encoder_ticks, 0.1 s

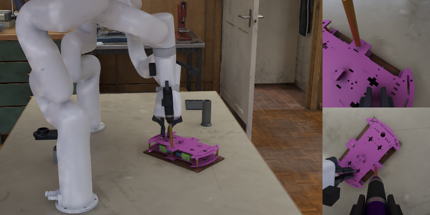R joints 29 -19 12 134 5 58 42, 358 -64 248, 8 8 -99, -7 -99 -9, 31. L joints 34 3 -3 146 63 38 -126, 364 56 78, -13 -56 -82, -97 22 0, 12. Camera 208 -1636 709, 8 95 -30, 100 -8 0
2374,1827,2182,3578,2104,2712,2524,31,2434,2080,2010,3708,2766,2480,612,12

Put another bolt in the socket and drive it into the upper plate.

2369,1879,2189,3520,2093,2753,2533,19,2435,2086,2011,3709,2774,2476,605,12
